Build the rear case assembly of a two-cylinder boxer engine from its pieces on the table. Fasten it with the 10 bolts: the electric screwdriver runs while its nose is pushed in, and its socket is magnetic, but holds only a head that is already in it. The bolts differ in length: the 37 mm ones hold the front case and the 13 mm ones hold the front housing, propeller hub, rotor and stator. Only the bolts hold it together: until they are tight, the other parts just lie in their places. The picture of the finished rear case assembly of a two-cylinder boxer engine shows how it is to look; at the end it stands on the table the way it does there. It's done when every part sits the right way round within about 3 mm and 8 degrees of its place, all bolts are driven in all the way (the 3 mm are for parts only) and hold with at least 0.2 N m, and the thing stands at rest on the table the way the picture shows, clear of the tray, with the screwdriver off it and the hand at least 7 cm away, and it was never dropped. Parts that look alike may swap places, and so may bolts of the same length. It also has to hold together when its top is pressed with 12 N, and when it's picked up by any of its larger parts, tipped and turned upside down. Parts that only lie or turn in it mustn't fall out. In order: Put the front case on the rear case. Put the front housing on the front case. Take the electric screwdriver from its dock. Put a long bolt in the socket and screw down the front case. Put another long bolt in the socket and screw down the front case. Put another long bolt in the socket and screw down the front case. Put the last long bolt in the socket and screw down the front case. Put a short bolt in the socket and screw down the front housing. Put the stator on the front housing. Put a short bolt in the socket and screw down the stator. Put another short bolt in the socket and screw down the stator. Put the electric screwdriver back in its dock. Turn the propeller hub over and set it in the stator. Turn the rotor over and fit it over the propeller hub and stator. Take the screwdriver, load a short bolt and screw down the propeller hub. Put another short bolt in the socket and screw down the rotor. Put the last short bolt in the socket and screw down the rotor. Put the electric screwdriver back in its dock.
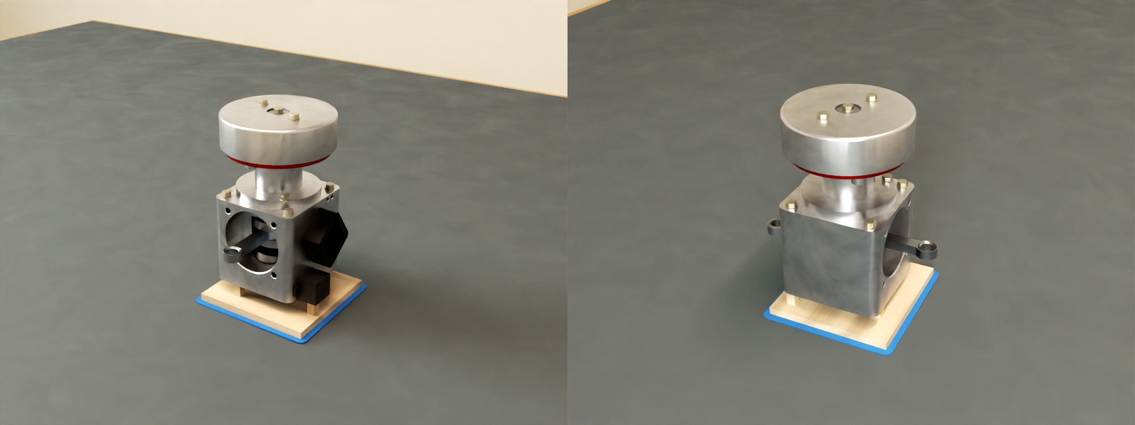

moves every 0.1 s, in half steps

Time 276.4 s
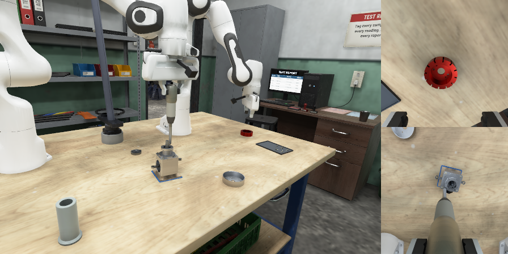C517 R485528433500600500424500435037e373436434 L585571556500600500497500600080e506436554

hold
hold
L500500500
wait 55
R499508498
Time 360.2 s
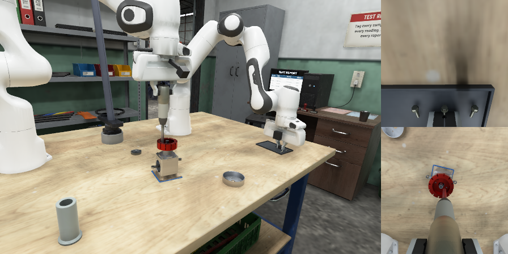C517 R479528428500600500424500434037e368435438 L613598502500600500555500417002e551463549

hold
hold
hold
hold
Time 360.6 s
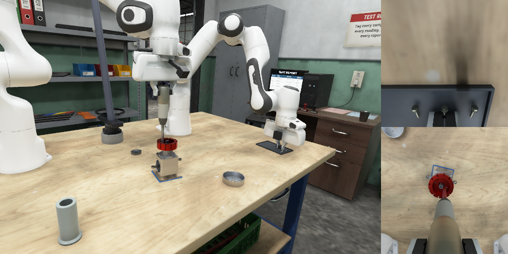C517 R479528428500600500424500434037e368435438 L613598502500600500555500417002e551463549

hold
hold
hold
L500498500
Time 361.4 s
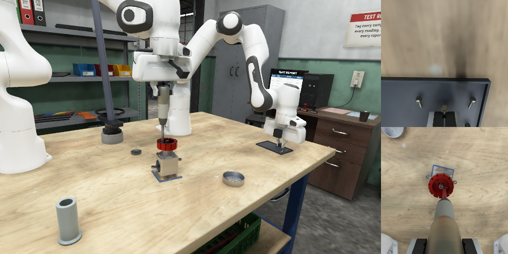C517 R479529428500600500424500435037e368435438 L613595501499600499558500419002e549461550

L471458489494472510500
R500506500 L461456487493462515500
R500508500 L451460486491454521500e470470521
L443464483490450524500
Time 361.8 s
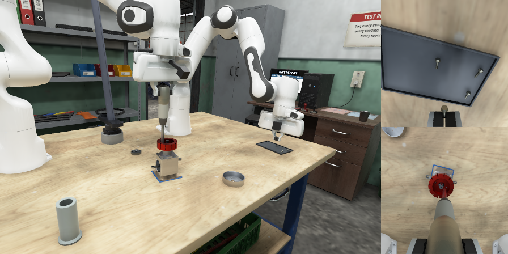C517 R480529428499600500425500434037e368435438 L605586499490599493578503437002e542454552

L438468482491448525500
R497506499 L437468480494448526500
L435470481495448528500
R499508498 L435472481496450530500
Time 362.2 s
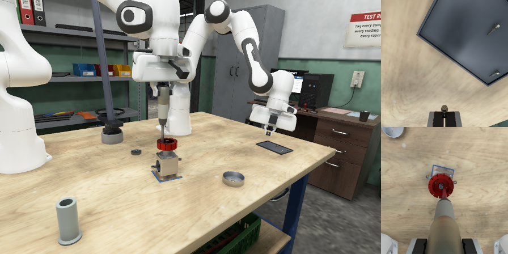C517 R479529428500600500424500434037e368435438 L593580495479596483593514466002e535448554

L435476481498450530500
L434478479499452532500
R500506500 L434480479502452533500
L434482479503454535500
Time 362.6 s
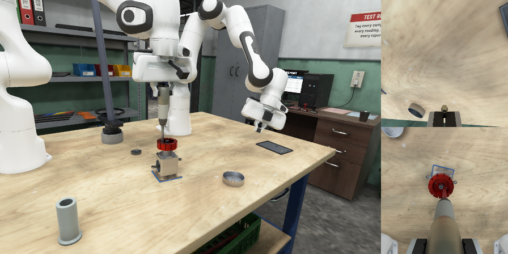C517 R479529428500600501424500434037e368435438 L578574491466589471593537506002e527444552

L434482479504454537500
L434484479505456538500
L434484479507456537500
L434486479509458538500
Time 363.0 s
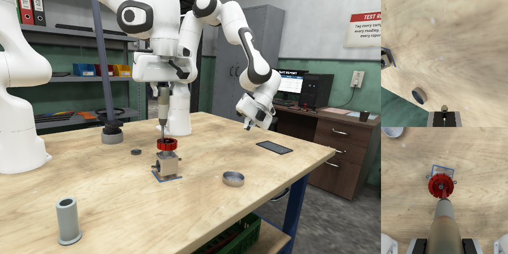C517 R480529428499600500424500434037e368435438 L563571486455580461572559537002e521441550

L435484481510460540500
L434484479511462542500
L434484479512462543500
L434486479513464545500
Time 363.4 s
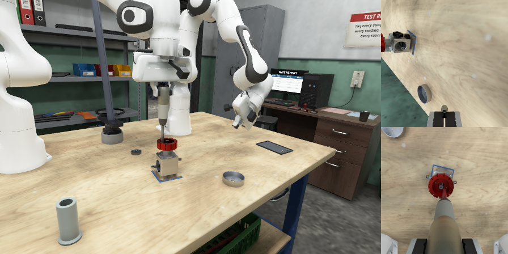C517 R480529428499600500424500434037e368435438 L550567482445569453538571559002e515439546

L434486479515466544500
L433484477515470544500
L431486478516470546500
L434486479517472548500
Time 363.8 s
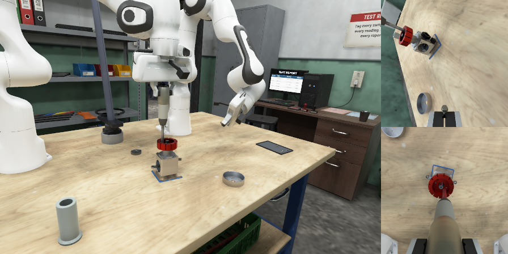C517 R480529428499600500424500434037e368435438 L535565478437555446498569572002e511438544

L437486480520474548500
L436488478520476548500
L435490474520478548500e515504506
L434490472521480550500
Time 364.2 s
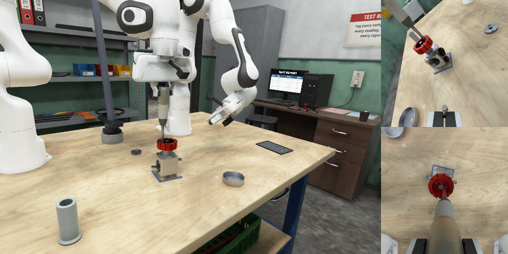C517 R479529428499600500424500434037e368435438 L522562473431540440462550578002e512438543

L435488474521482550500
L435488474522484549500
L437488473521486548500
L444488473518488541500
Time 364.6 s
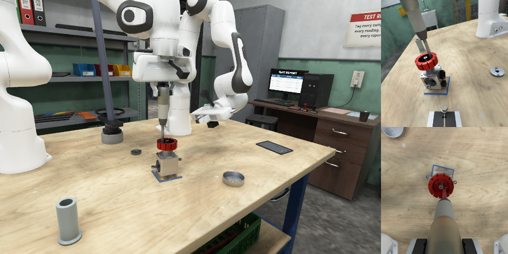C517 R479529428500600500424500434037e368435438 L509560468427526437441522578002e517439543

L454490478513492532500e527510503
L464494481510496522500
L479496486507498512500
L491498491
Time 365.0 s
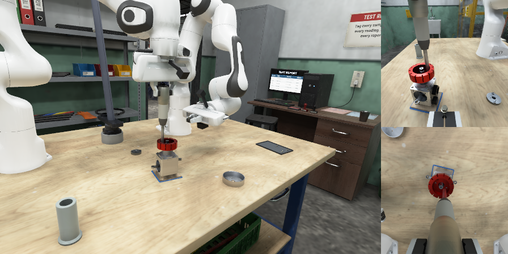C517 R479529428499600500424500434037e368435438 L500558463425516435435500576002e521441543

hold
L500500500
hold
hold
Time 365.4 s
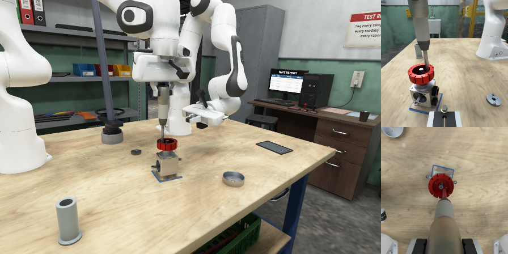C517 R479529428500600500424500434037e368435438 L500558462425516435435500576002e521441543

hold
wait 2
R499500498
R499492498
R500478500
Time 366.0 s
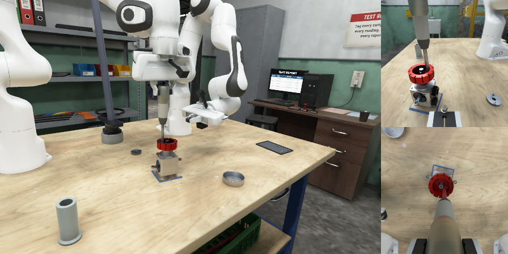C517 R479528428500600501424500434037e368435438 L500558462425516435435500576002e521441543

R501462502
R504444507 L496500497
R506442515 L492502493
R513446532 L486500487
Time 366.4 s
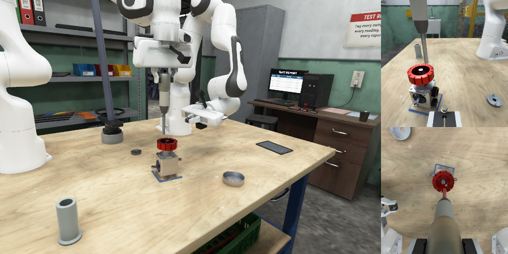C517 R480517430500600500424500435037e365435441 L499558461425516435435500576002e521441543

R517454548 L480500484
R523466563 L474500478
R526476572 L470502475
R525484571 L471500477
